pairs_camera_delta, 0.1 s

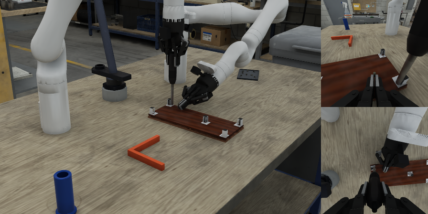R 45 -172 1399, 0 92 39, 73 27 -63, 28. L 86 -13 1429, -72 62 -30, -59 -32 75, 2. Camera 571, 1 -92 -38

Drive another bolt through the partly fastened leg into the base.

R: position x=+1 y=-6 z=-3 rotation rx=+0.0 ry=+0.1 rz=-0.1 grip=-28 | L: position x=+0 y=+1 z=+1 rotation rx=+0.2 ry=+0.0 rz=-0.1 grip=-2
